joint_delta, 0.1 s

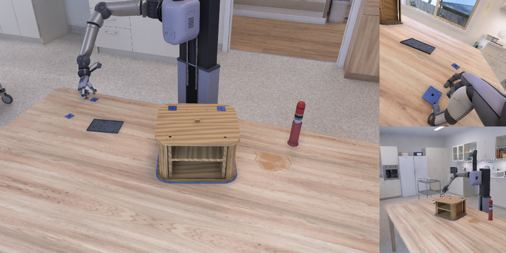R joints 94 44 37 78 15 -20 -67, 536 -165 16, -17 42 -89, 93 38 0, 28, tips 13 11 91, 13 67 92, 5 37 62, -8 34 55. Torso joints 774. Base. Camera 1343 1304 912, -60 -57 -56, -69 72 1

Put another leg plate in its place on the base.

R477498522517506534488499t500501500i500500500m500500500r500500500 B500500500
